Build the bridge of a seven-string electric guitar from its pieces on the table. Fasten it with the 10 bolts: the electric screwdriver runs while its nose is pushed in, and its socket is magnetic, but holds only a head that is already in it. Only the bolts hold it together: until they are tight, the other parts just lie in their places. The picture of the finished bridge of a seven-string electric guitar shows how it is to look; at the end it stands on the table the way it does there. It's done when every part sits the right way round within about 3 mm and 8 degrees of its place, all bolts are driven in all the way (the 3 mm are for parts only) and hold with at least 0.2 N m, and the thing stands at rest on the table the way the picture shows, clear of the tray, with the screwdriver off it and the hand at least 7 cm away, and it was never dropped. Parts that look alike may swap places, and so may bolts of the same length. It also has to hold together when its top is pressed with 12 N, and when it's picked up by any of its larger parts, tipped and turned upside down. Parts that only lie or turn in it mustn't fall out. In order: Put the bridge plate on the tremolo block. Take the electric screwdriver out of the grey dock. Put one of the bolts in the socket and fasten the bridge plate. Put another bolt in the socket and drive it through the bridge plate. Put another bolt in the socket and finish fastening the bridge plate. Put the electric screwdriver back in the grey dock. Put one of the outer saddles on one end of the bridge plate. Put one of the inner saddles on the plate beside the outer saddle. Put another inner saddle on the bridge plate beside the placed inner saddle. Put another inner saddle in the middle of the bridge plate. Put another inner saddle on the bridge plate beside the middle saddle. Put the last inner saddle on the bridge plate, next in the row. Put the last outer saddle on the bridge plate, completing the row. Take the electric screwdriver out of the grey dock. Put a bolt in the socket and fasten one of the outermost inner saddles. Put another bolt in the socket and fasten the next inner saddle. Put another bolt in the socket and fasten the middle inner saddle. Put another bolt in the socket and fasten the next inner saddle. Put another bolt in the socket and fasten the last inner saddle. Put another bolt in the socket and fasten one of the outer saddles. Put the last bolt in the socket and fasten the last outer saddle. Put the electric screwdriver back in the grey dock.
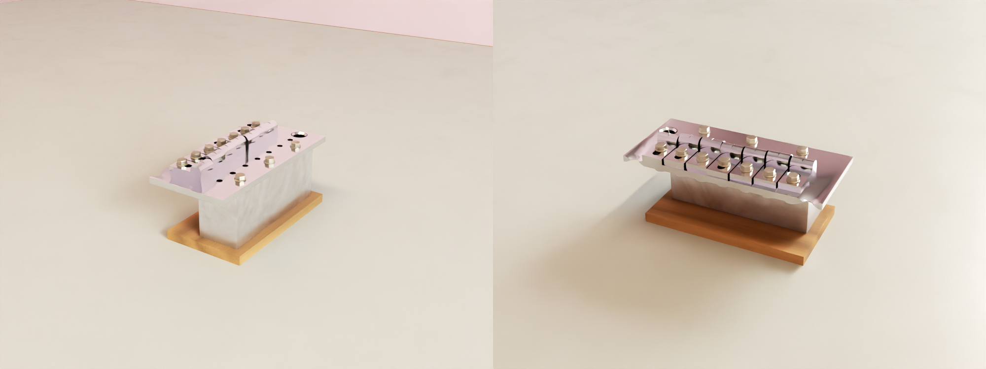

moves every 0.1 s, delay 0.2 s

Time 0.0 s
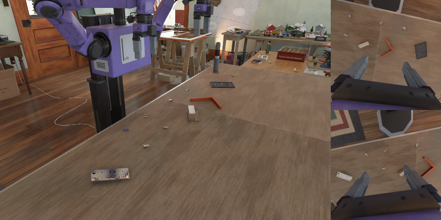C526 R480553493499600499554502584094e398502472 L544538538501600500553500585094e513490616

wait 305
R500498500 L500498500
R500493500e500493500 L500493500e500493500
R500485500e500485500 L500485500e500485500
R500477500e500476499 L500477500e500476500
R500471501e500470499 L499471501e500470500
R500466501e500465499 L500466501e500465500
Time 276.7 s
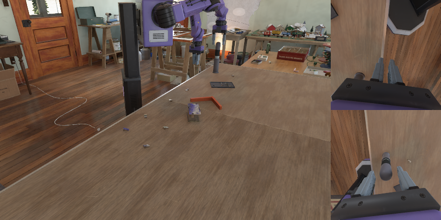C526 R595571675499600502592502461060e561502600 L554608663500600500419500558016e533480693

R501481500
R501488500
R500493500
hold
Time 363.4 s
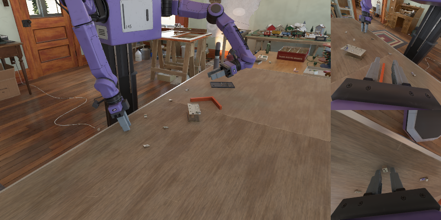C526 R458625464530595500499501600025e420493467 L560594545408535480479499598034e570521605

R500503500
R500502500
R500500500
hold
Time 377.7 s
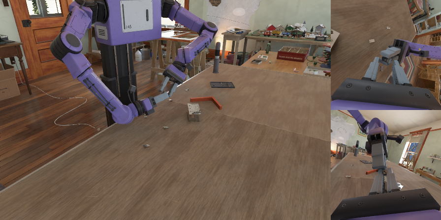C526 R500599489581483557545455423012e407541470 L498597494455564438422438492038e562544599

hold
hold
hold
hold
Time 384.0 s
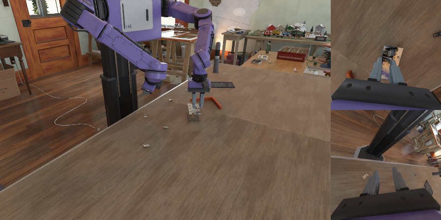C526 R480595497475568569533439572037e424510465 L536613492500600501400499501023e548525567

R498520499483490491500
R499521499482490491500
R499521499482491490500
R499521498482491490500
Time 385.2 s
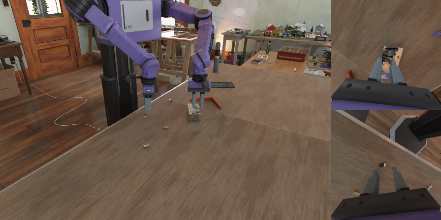C526 R478617496495600505489494599037e429503467 L536613492500600501400500501023e549526568

R501511500
hold
hold
hold
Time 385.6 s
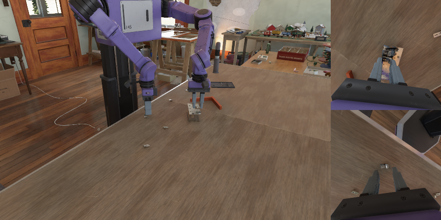C526 R479622496500600499486501599037e432505468 L536613492500600501400500501023e549526568

hold
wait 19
L500502501
L500504501
L501506501
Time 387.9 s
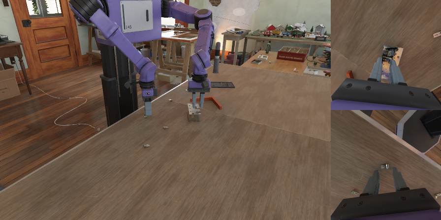C526 R479622496500600499486501599037e432505468 L536613492500600501400500501023e549526568

L501506501
L500505501
L500504500
L500504500
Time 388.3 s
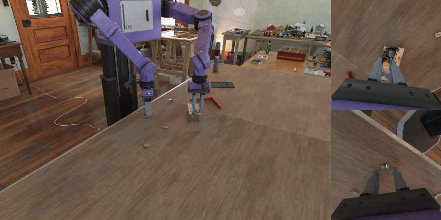C526 R479622496500600499486501599037e432505468 L536615493499600501400499501023e548527568

L500503500
L500500500
hold
hold
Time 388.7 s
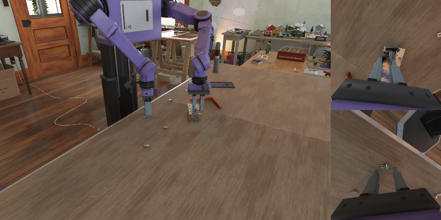C526 R479622496500600499486501599037e432505468 L536616493500600501400500501023e548528568

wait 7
L500501499
L500501498
hold
hold
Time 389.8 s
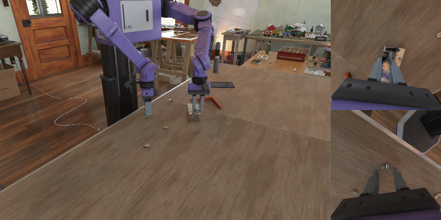C526 R479622496500600499486501599037e432505468 L536616492500600501400499501023e548528567

hold
L500501500
hold
hold
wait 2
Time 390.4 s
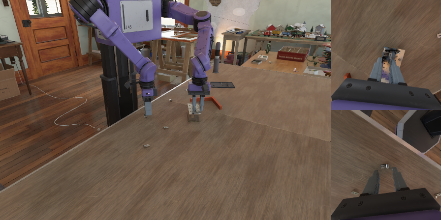C526 R479622496500600499486501599037e432505468 L536617492499600501400499501023e547528567

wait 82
R500502500
R500504500
R499506500
R499506500
R500506500500501500500
R500505500
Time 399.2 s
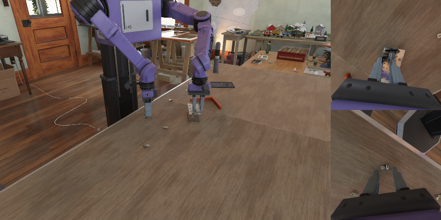C526 R479624496500600499486501599037e432506468 L536617492499600501400499501023e547528567

R500506500
R500506500
R500506500
R500504500
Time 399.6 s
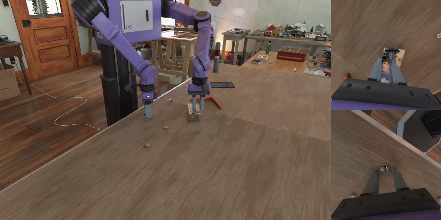C526 R479626496500600499487501599037e433508468 L536617492499600501400499501023e547528567

R499503499
R499502499
R499503499
R500503500
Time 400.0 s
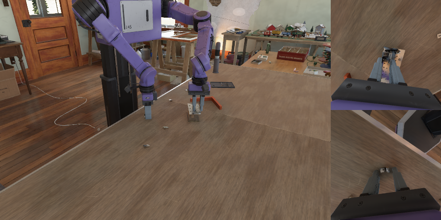C526 R479627496500600499487501599037e433509468 L536617492499600501400499501023e547528567

R500500500 L500500500
hold
hold
hold
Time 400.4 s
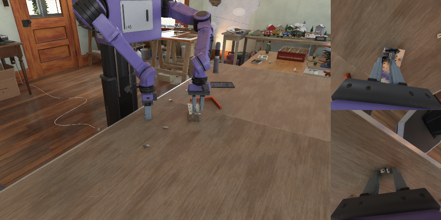C526 R478627496500600498487501599037e434509468 L536617492500600501400500501023e547528567

hold
hold
R500500500500500500463
hold
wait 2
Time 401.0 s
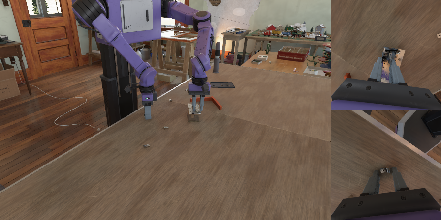C526 R478627496500600499487501599023e433509468 L536617492500600501400499501023e547528567

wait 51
R500499500 L500500500500500500515
R500491500500499500500 L500500500500500500506
R501481500500497500500
R508476501500491500500
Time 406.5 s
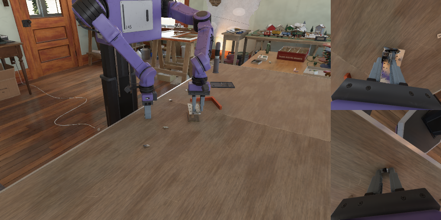C526 R478627496500600499487501599023e433508468 L536617492500600501400500501037e547528567

R516477501500485500500
R525482500500480500500e509494504 L500494500
R530487499500479500500 L501487500
R533490499500478500500 L506480504500500501500
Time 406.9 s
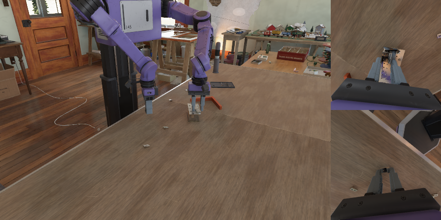C526 R482619496500600499474501597023e434503469 L536617492500600501400500501029e547528567

R533491499500478500500 L512477509500501502500
R534492500500478500500e515507506 L521481516501501502500
R534492500499479500500 L528488521501501503500
R535492501499478499500 L533495524
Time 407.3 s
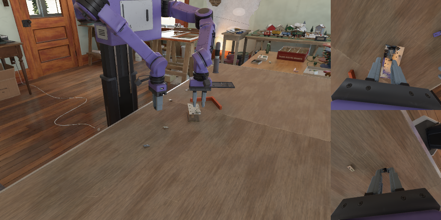C526 R492616495500600499452501588023e438503471 L538611493499600501400499502029e551524569

R535491500500478499500 L537498524500501502500
R535491500500478500500 L538500525
R534492500500479500500e516512508 L538500526
R534493501500479500500 L538499526
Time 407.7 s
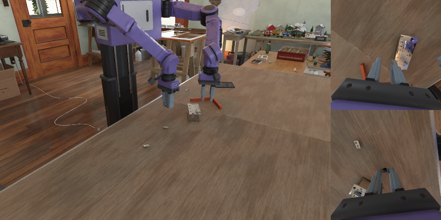C526 R505613496501600498429502571023e444506473 L550607501496600501400496503029e558521578

R535493500500479499500 L538500526
R534493500499478499500 L537501526
R533492500499478499500 L537500525500500499500
R533493501500478499500e517515514 L535499524
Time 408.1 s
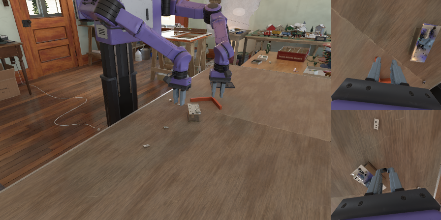C526 R519610496501600499411501546023e452511478 L565607512495600501400495503029e565519589

R534495500500478499500 L532500522500500498500e509500520
R532501500500479500500 L527500519
R528508500499480499500 L521501517500499498500
R519511500499486499500 L518497511500499498500
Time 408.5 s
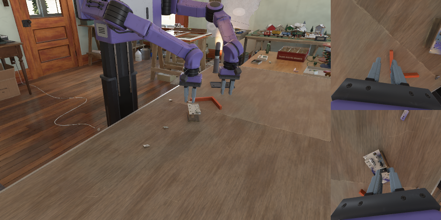C526 R530607496501600499403502523023e457515482 L577607519497600501400497504029e567518594

R508516499 L513499509
R502513499 L507499505
R499507499500499500500
hold
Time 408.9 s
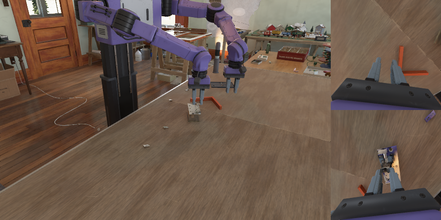C526 R537612496502600499400502504023e462523488 L584607525499600501400499503029e569519599

hold
R500500500
hold
hold
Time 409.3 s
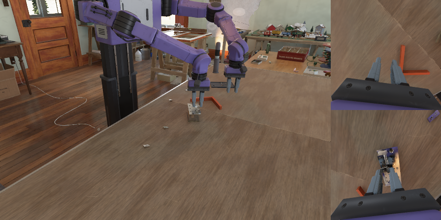C526 R537613496502600499400502503023e462523489 L584607525499600501400499503029e569519599

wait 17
R500501500
R500503499
R499506499
R499507498
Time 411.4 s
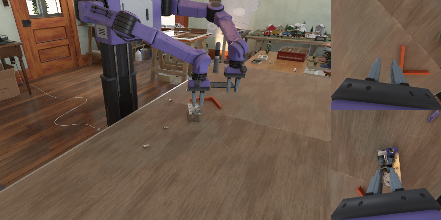C526 R537613496502600499400502503023e462524489 L584607525499600501400499503029e569519599

R499506499
R499505499
R500504500
R500503500
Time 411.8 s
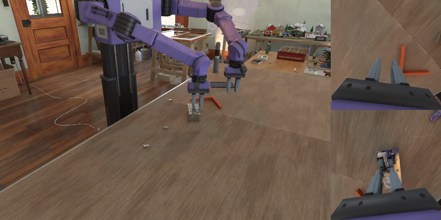C526 R537616495502600499400502503023e462525489 L584607525499600501400499503029e569519599

R500500500
hold
hold
hold
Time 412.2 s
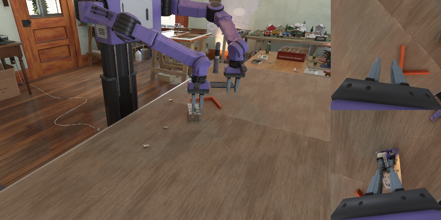C526 R537616495502600499400502503023e462525489 L584607525499600501400499503029e569519599

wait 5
R499501499
R499501498
hold
hold
hold
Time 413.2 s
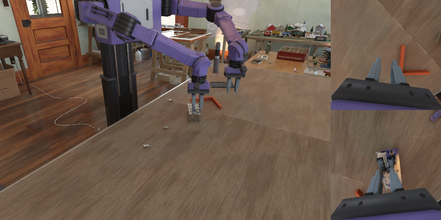C526 R537616495502600499400502503023e462525489 L584607525499600501400499503029e569519599

R500500500
R500501500
hold
hold
hold
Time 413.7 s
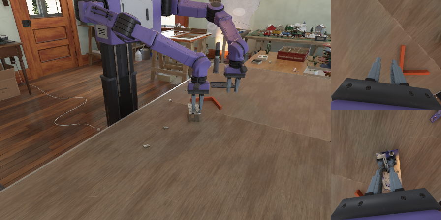C526 R537616495502600499400502503023e462525489 L584607525499600501400499503029e569519599

hold
hold
Re511479508
hold
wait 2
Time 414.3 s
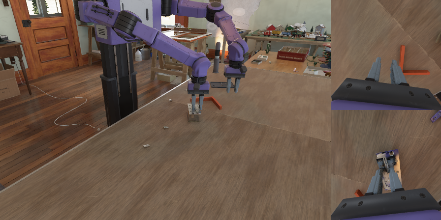C526 R537616495502600499400502503023e465521491 L584607525499600501400499503029e569519599

hold
hold
hold
hold
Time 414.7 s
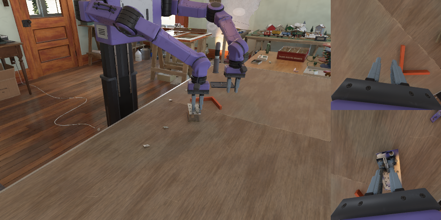C526 R537616495502600499400502503023e465520491 L584607525499600501400499503029e569519599

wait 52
R500501500500500500514
R500501500500500500506
hold
hold
